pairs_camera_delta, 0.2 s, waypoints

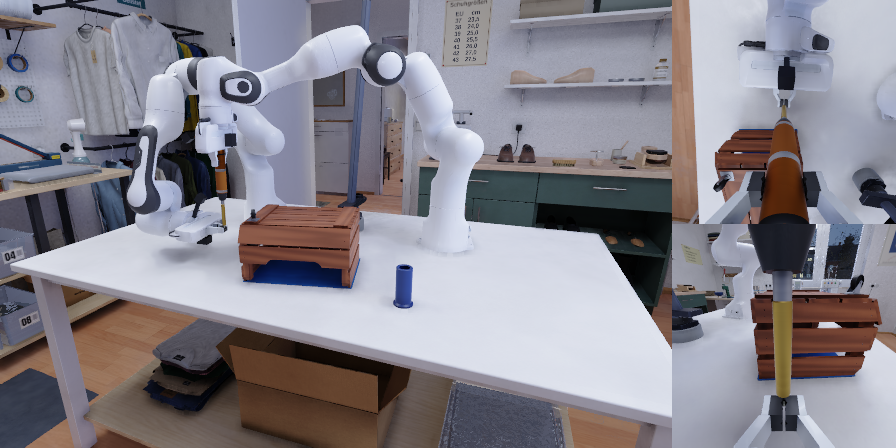R -355 16 1244, 97 9 -20, -22 28 -93, 2. L -346 -185 1182, -2 96 29, 17 -28 94, 31. Camera 468, -1 -96 -29

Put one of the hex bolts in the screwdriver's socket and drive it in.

R: position x=+0 y=-1 z=+0 rotation rx=+0.0 ry=+0.0 rz=+0.1 grip=+1 | L: position x=+0 y=-8 z=-2 rotation rx=-0.1 ry=+0.0 rz=+0.0 grip=-31
